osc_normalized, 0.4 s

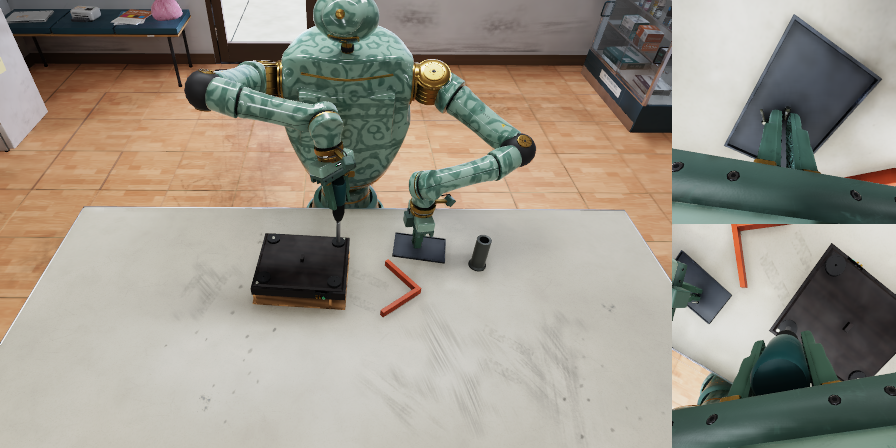R 474 -11 220, 17 18 -97, 72 -69 0, 37. L 410 212 17, 0 0 -100, 99 16 0, 7. Base. Camera 1397 13 991, -73 -3 -68, -3 100 0

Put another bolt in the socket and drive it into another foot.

[0.000, 0.000, 0.000, 0.000, 0.000, 0.000, 0.50, 0.001, 0.000, -0.010, 0.000, 0.000, 0.000, 0.85, 0.000, 0.000, 0.000]
